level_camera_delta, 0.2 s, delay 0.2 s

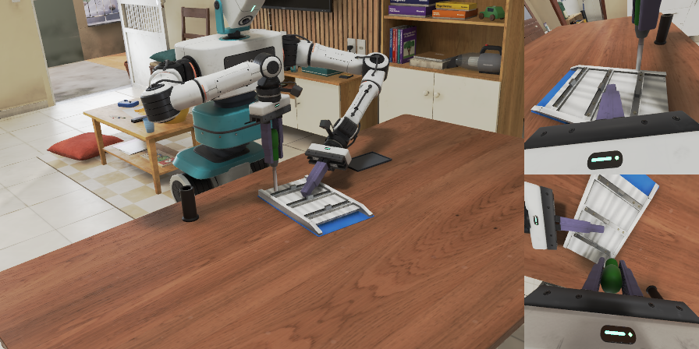R -9 578 1506, 0 100 -1, -61 0 -79, 35. L 77 693 1502, -54 46 -70, -79 1 61, 0. Base. Camera 722, -3 39 92, 100 7 0

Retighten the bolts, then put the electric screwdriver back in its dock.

R534500442500500500465 L500504501501500500500 B500500500
